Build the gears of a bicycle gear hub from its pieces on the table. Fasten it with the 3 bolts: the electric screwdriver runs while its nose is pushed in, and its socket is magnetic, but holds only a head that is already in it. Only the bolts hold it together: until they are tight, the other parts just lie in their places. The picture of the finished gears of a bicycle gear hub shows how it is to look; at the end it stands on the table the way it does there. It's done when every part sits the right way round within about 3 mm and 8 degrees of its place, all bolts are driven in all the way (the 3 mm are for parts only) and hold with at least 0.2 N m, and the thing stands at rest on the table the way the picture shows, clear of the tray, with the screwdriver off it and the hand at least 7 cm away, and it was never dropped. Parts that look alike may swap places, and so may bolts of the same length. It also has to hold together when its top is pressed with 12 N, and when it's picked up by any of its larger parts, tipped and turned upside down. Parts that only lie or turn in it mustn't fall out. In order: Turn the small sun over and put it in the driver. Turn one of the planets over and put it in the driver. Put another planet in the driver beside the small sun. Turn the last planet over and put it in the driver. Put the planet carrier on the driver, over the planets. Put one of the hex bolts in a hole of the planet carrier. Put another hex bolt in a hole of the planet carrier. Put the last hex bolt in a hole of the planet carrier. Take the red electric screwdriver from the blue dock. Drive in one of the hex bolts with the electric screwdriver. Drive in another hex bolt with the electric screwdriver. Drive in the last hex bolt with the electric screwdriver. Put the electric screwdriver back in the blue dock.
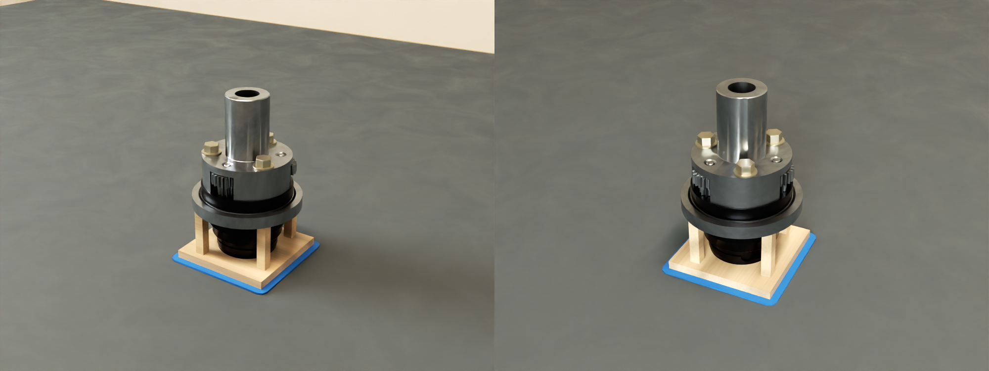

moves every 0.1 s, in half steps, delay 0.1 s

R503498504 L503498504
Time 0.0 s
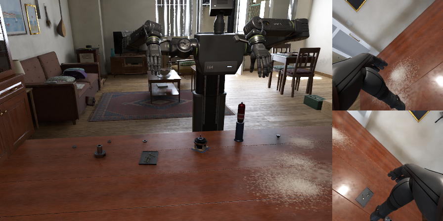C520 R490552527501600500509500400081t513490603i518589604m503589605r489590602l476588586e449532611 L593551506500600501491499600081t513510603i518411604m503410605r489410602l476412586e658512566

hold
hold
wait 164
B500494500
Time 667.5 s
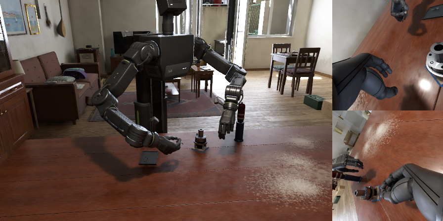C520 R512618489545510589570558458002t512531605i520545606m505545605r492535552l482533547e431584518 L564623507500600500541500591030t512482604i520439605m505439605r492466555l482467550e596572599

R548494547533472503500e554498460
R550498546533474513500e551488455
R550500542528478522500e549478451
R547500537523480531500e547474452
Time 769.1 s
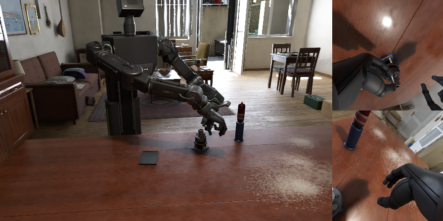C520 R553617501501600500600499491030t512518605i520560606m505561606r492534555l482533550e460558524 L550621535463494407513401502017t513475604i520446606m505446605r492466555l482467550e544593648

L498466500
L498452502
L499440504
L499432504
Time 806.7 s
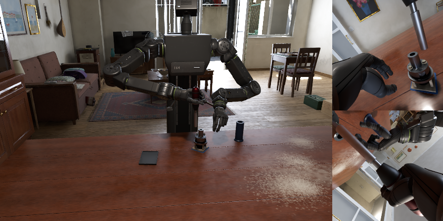C520 R540587517551504414586508551000t513534601i517539604m505535602r489538602l476541592e430564567 L558625530476591468489530595020t513477604i520444606m505445605r492466555l482467550e625598615

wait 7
Rl500500501
hold
Rl501499499
Rl503497498
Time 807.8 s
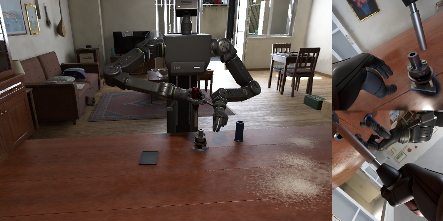C520 R540587517551504414586508551000t514534601i517539604m505535602r489538602l475541593e430564567 L558625530476591468489530595020t513477604i520444606m505445605r492466555l482467550e625598615

hold
Rl501499500
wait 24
Rt504522490l502498499
hold
hold
R500500502l501499500
R502504502500500502500e505496493
R504512501501500504500l500499500
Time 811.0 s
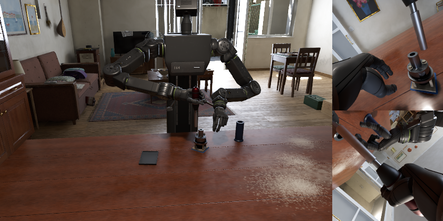C520 R540587517551504414586508551000t513534601i517539604m505535602r489538602l477540592e430564567 L558625530476591468489530595020t513477604i520444606m505445605r492466555l482467550e625598615

R506520501l501499499
R506524499501500504500l502498499
R508526499501500504500
R508520501501500504500l501499500
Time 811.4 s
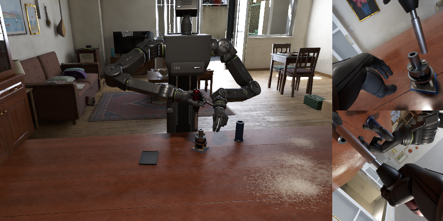C520 R541590516551505414585509551000t513534601i517539604m505535602r489538602l477540592e431565566 L558625530476592468489530595020t513477604i520444606m505445605r492466555l482467550e625598615

R508514501l500499500
R506508499
R504506499l501498499
hold
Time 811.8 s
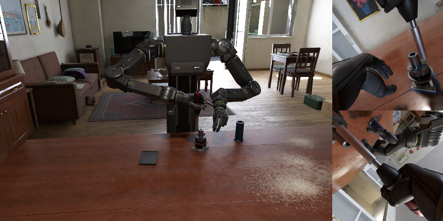C520 R542593516551505414585511551000t513534601i517539604m505535602r489538602l476540592e433566566 L558625530476592468489530595020t513477604i520444606m505445605r492466555l482467550e625598615

Rl502499499
hold
hold
Rl499500500
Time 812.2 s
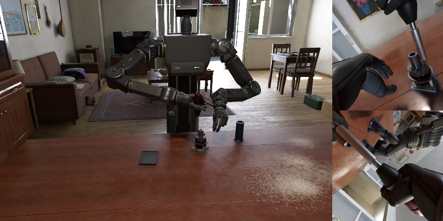C520 R542594516551505414585511551000t513534601i517539604m505535602r489538602l477540591e433567566 L558625530476591468489530595020t513477604i520444606m505445605r492466555l482467550e625598615

hold
hold
Rt505522490
Rl501499500
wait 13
Rl500499500
hold
hold
Rl501498499
Rl502498499
hold
Rl501499500
Rl500499500
hold
hold
Rl502499499
hold
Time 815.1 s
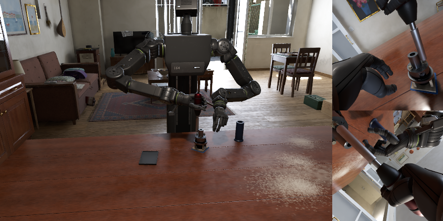C520 R542594516551505414585511551000t514534601i517539604m505535602r489538602l476540592e433567566 L558625530476591468489530595020t513477604i520444606m505445605r492466555l482467550e625598615

hold
Rl500499500
Rl499500500
hold
Rl500499500
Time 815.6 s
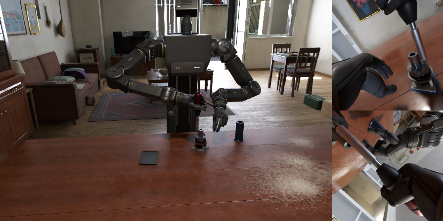C520 R542594516551505414585511551000t513534601i517539604m505535602r489538602l476540592e433567566 L558625530476591468489530595020t513477604i520444606m505445605r492466555l482467550e625598615

hold
Rl501499500
Rl502498499
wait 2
Rl500499500
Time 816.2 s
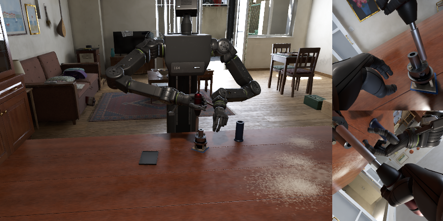C520 R542594516551505414585511551000t514534601i517539604m505535602r489538602l476540592e433567566 L558625530476591468489530595020t513477604i520444606m505445605r492466555l482467550e625598615

Rl499500500
hold
Rl501499500
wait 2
Rl502498499
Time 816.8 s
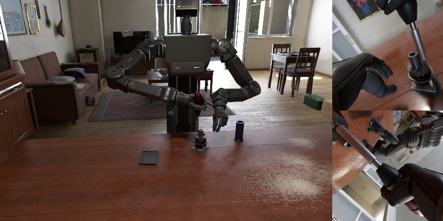C520 R542594516551505414585511551000t514534601i517539604m505534602r489538602l477540592e433567566 L558625530476591468489530595020t513477604i520444606m505445605r492466555l482467550e625598615

hold
R500498502
R500500502l500499500
R500500500500500498500
hold
Rl502498499
Rl503498499
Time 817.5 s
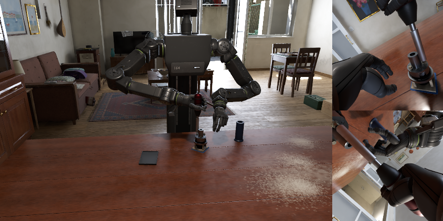C520 R542594515551505414585510551000t514534601i517539604m505534602r489538602l475541592e433568567 L558625530476592468489530595020t513477604i520444606m505445605r492466555l482467550e625598615

hold
R500500502l501499499
hold
hold
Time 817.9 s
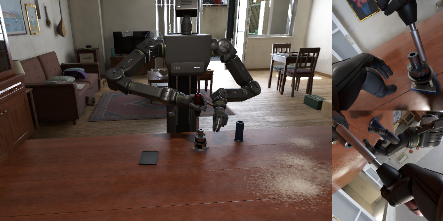C520 R542594515551505414585510551000t514534601i517539604m505534602r489538602l477540592e433569567 L558625530476592468489530595020t513477604i520444606m505445605r492466555l482467550e625598615

Rl499500500
hold
hold
hold
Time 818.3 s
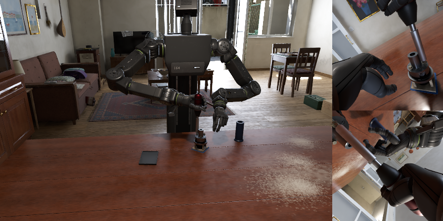C520 R542594515551505414585510551000t513534601i517539604m505534602r489538602l476540591e433569567 L558625530476591468489530595020t513477604i520444606m505445605r492466555l482467550e625598615

Rl501500500
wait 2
Rl500499500
hold
Rl499499500
hold
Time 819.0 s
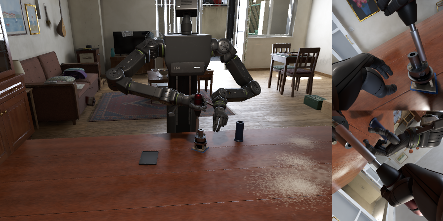C520 R542594515551505414585510551000t513534601i517539604m505534602r489538602l477541592e433569567 L558625530476591468489530595020t513477604i520444606m505445605r492466555l482467550e625598615

Rl500499500
hold
Rl501498499
Rl502498499
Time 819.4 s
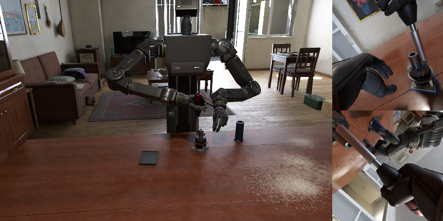C520 R542594515551505414585510551000t513534601i517539604m504534602r489538602l476541592e433569567 L558625530476591468489530595020t513477604i520444606m505445605r492466555l482467550e625598615

hold
Rl500499500
Rl499500500
Rl500499500
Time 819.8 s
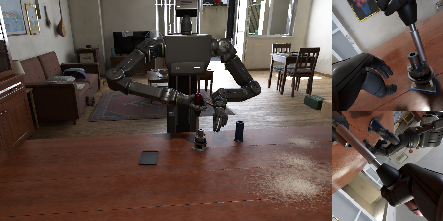C520 R542594515551505414585510551000t513534601i517539604m504534602r489538602l476540592e433569567 L558625530476591468489530595020t513477604i520444606m505445605r492466555l482467550e625598615

hold
hold
Rl502498499
hold
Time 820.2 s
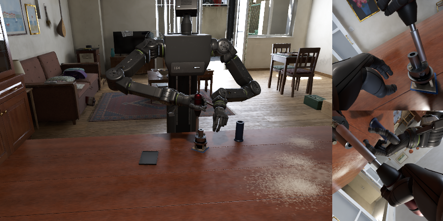C520 R542594515551505414585510551000t514534601i517539604m504534602r489538602l476540592e433569567 L558625530476592468489530595020t513477604i520444606m505445605r492466555l482467550e625598615

hold
Rl500499500
hold
hold
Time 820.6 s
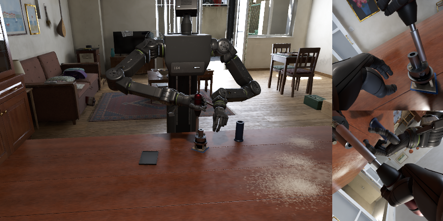C520 R542594515551505414585510551000t514534601i517539604m504534601r489538602l476540592e433569567 L558625530476591468489530595020t513477604i520444606m505445605r492466555l482467550e625598615

hold
Rl502499499
hold
hold
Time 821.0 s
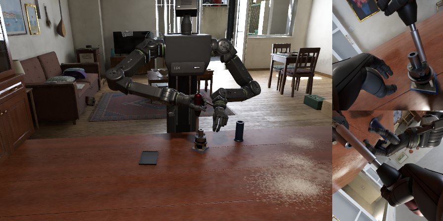C520 R542594515551505414585510551000t514534601i517539604m504534601r489538602l477540592e433569567 L558625530476591468489530595020t513477604i520444606m505445605r492466555l482467550e625598615

Rl499500500
hold
hold
Rl501499500
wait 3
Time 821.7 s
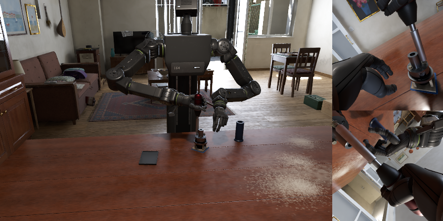C520 R542594515551505414585510551000t513534601i517539604m504534601r489538602l477541592e433569567 L558625530476591468489530595020t513477604i520444606m505445605r492466555l482467550e625598615

hold
hold
hold
hold
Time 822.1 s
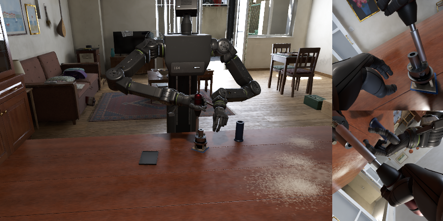C520 R542594515551505414585510551000t513534601i517539604m504534601r489538602l477541592e433569567 L558625530476591468489530595020t513477604i520444606m505445605r492466555l482467550e625598615

hold
hold
hold
hold
